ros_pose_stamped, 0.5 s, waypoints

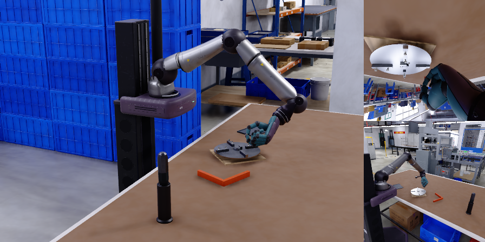R 486 -151 100, -89 -45 -2, 24 -44 -86, 0, tips 18 40 106, 19 53 108, 7 43 71, -10 41 63, -21 40 57. Base. Camera 1056 -1810 682, -43 86 -29, 89 45 -1
pose: {position: {x: 0.4863, y: -0.1509, z: 0.1003}, orientation: {x: -0.520, y: -0.489, z: 0.671, w: 0.199}}
gripper: {position: 0.0000}
thumb: {thumb_x: 0.0176, thumb_y: 0.0396, thumb_z: 0.1062}
index: {index_x: 0.0190, index_y: 0.0526, index_z: 0.1080}
middle: {middle_x: 0.0067, middle_y: 0.0433, middle_z: 0.0706}
ring: {ring_x: -0.0101, ring_y: 0.0405, ring_z: 0.0627}
little: {little_x: -0.0211, little_y: 0.0399, little_z: 0.0570}
base: {forward: 0.0000, left: 0.0000, turn_left: 0.000}

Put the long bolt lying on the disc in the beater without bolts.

pose: {position: {x: 0.4812, y: -0.1522, z: 0.0997}, orientation: {x: -0.637, y: -0.379, z: 0.666, w: 0.084}}
gripper: {position: 0.0005}
thumb: {thumb_x: 0.0176, thumb_y: 0.0411, thumb_z: 0.1055}
index: {index_x: 0.0189, index_y: 0.0510, index_z: 0.1071}
middle: {middle_x: 0.0066, middle_y: 0.0433, middle_z: 0.0711}
ring: {ring_x: -0.0101, ring_y: 0.0405, ring_z: 0.0625}
little: {little_x: -0.0210, little_y: 0.0400, little_z: 0.0571}
base: {forward: 0.0000, left: 0.0001, turn_left: 0.000}
